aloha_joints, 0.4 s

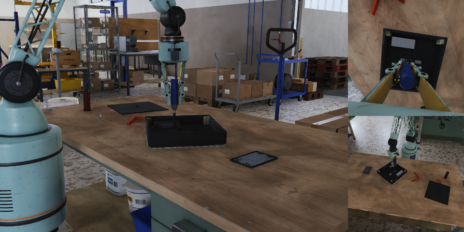R joints 56 22 123 1 34 -73, 366 -501 165, 2 -2 -100, 28 -96 2, 31. Torso joints 5. Base. Camera -1076 -732 419, 96 15 -22, 16 -99 0
[0.984, 0.381, 2.139, 0.013, 0.594, -1.273, 0.18, 0.005, 0.000, 0.000, 0.000]

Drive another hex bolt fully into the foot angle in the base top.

[0.991, 0.381, 2.083, 0.014, 0.654, -1.282, 0.00, 0.005, 0.000, 0.000, 0.000]
